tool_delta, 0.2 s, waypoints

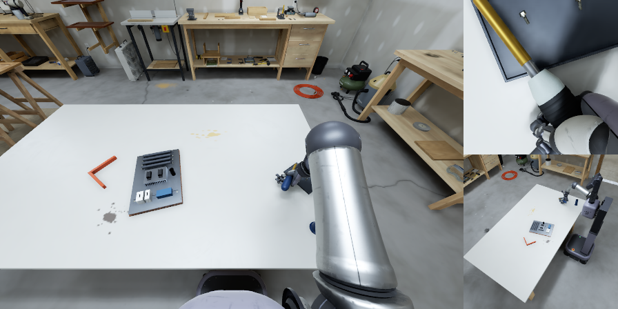R 211 610 395, -80 44 42, 29 88 -38, 0, tips 14 55 98, 18 60 104, 4 32 101, -10 45 101. Base. Head 0 50. Camera 1410, 0 76 65, 100 0 0

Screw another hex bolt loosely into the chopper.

R504500499499500500500t503511493i499492498m500498499r500499500 B500500500
